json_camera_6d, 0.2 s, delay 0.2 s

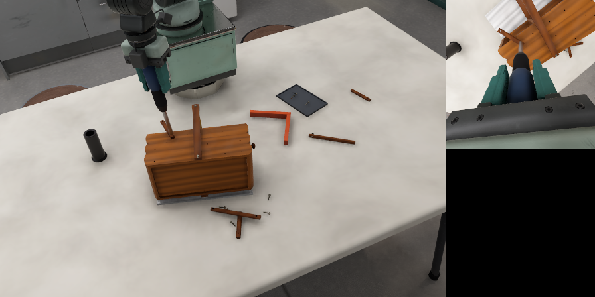R -159 -152 1022, 14 72 68, 93 14 -34, 38. Camera 920, -8 -71 -70
{"arm": {"position": [-0.159, -0.152, 1.022], "rotation": [0.340, -0.683, 0.647, 0.930, 0.141, -0.339], "gripper": 0.038}}

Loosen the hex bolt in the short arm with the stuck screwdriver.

{"arm": {"position": [-0.160, -0.152, 1.022], "rotation": [0.340, -0.680, 0.650, 0.931, 0.149, -0.332], "gripper": 0.000}}
